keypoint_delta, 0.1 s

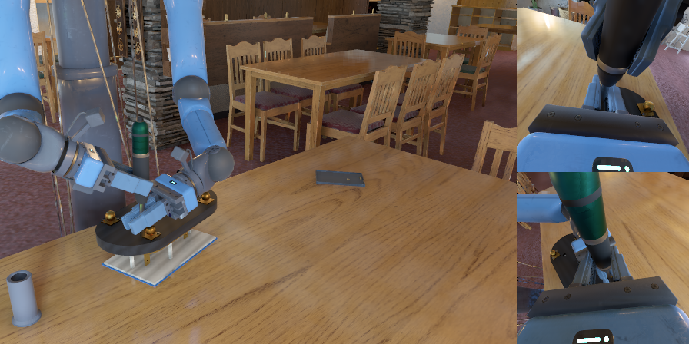R -206 357 794, 77 49 41, 46 2 -89, 30. L -222 434 779, -65 29 -70, -74 -3 67, 14. Base. Camera 573, 1 38 92, 100 -3 0

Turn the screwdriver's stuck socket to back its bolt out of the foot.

R495502496517496476489495529 L499499501513502488493501507 B500500500
